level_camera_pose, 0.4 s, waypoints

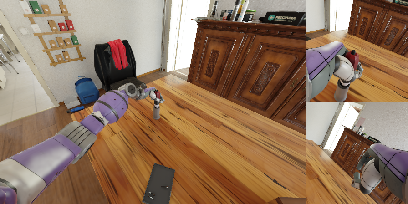R 484 265 219, 6 85 52, 30 -52 80, 1, tips 18 35 107, 18 59 108, 6 43 74, -10 40 66. L 50 426 559, 74 67 -11, -17 3 -98, 0, tips 16 -41 123, 23 -49 125, 5 -43 120, -10 -44 55. Base. Head 20 38. Camera 567, 0 62 79, 100 0 0
R621566305506585552530448580001t500500500i500500500m500500500r500500500 L512607390574567489483503402000t500500500i500500500m500500500r500500500 B500500500 E500500

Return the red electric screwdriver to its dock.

R621566305506585552530448580002i501500500 L512608390573567489483503402000t498474488i497509496m498517484r500501501
